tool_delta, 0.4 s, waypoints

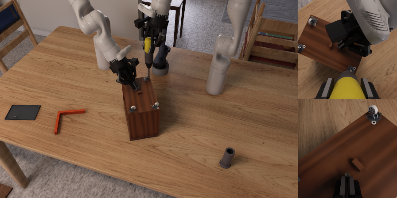R -63 757 834, 51 82 -27, -47 0 -88, 2. L 3 598 893, -26 95 -18, -58 0 82, 37. Camera 967, 0 71 70, 100 -1 0

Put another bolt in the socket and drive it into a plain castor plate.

R498500501500500501498 L498500503500499500489
